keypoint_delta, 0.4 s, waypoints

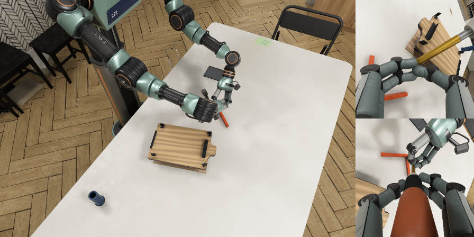R 128 834 608, 29 76 58, 86 -47 19, 18, tips 0 -22 145, 12 15 146, -12 12 146. L 153 927 679, -28 67 -68, -78 -57 -24, 0, tips 0 5 129, 12 -4 131, -12 -4 130. Base. Camera 1088, -4 83 56, 100 5 0

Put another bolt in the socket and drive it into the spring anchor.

R500498498516494500483502504t500531485i500475487m500474486 L500499499t500498499i500504498m500502499 B500500500
